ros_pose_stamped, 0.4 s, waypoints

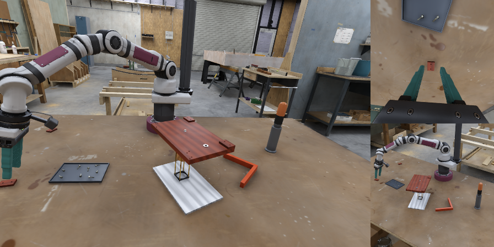R 401 -436 53, 3 -24 -97, 99 14 -1, 41. Camera 910 -54 407, -91 16 -38, 15 99 7
pose: {position: {x: 0.4006, y: -0.4361, z: 0.0533}, orientation: {x: 0.651, y: 0.749, z: -0.084, w: 0.090}}
gripper: {position: 0.0414}

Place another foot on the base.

pose: {position: {x: 0.4013, y: -0.4575, z: 0.0267}, orientation: {x: 0.633, y: 0.763, z: -0.083, w: 0.099}}
